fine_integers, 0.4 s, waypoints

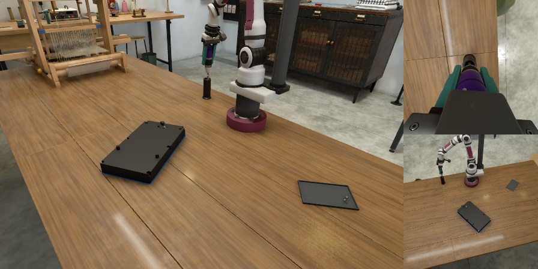R -61 -320 189, -3 -21 -98, -98 18 0, 34. Camera 803 615 538, -57 -64 -52, -75 66 1
-6102,-32031,18916,19001,-22911,2050,3441

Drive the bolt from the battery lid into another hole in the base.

-6063,-32173,25888,19001,-22902,1974,17
